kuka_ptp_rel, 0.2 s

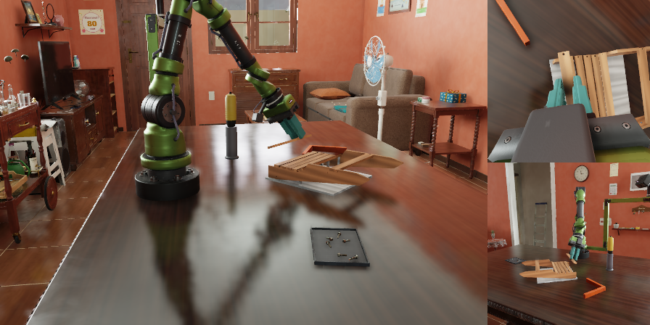R joints -33 11 -7 131 -69 14 39, 390 145 109, 57 5 -82, 61 -70 38, 17. Camera 73 -1130 382, 11 96 -27, 99 -12 -2

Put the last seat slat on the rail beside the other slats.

PTP_REL {A1 -0.46, A2 2.41, A3 -0.64, A4 0.54, A5 -13.11, A6 -1.42, A7 14.29}
GRIP(0.0)
